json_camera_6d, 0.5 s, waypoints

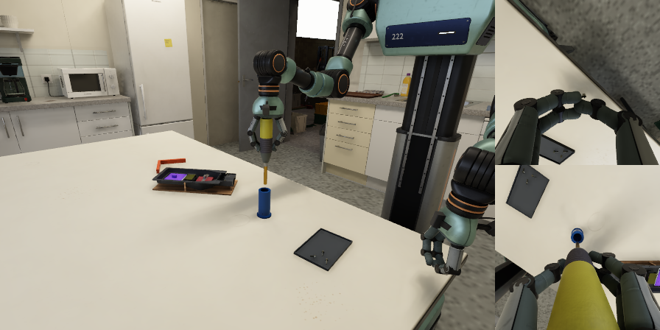R 58 -58 824, -1 95 31, -99 -5 9, 27, tips 0 -22 146, 12 24 146, -12 21 146. L 403 219 588, -8 90 44, -19 42 -89, 0, tips 0 4 129, 12 -3 130, -12 -2 129. Base. Camera 1221, 0 -94 -35
{"right": {"position": [0.058, -0.058, 0.824], "rotation": [-0.103, 0.311, -0.945, -0.995, -0.046, 0.093], "gripper": 0.027, "thumb": [0.000, -0.022, 0.146], "index": [0.012, 0.024, 0.146], "middle": [-0.012, 0.021, 0.146]}, "left": {"position": [0.403, 0.219, 0.588], "rotation": [0.979, 0.151, -0.136, -0.187, 0.416, -0.890], "gripper": 0.000, "thumb": [0.000, 0.004, 0.129], "index": [0.012, -0.003, 0.130], "middle": [-0.012, -0.002, 0.129]}, "base": [0.000, 0.000, 0.000]}

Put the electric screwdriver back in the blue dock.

{"right": {"position": [0.054, -0.001, 0.828], "rotation": [-0.096, 0.316, -0.944, -0.995, -0.053, 0.083], "gripper": 0.013, "thumb": [0.000, 0.002, 0.135], "index": [0.012, 0.001, 0.138], "middle": [-0.012, 0.006, 0.141]}, "left": {"position": [0.403, 0.219, 0.588], "rotation": [0.980, 0.150, -0.135, -0.186, 0.417, -0.890], "gripper": 0.000, "thumb": [0.000, -0.001, 0.125], "index": [0.012, 0.001, 0.128], "middle": [-0.012, 0.002, 0.127]}, "base": [0.000, 0.000, 0.000]}
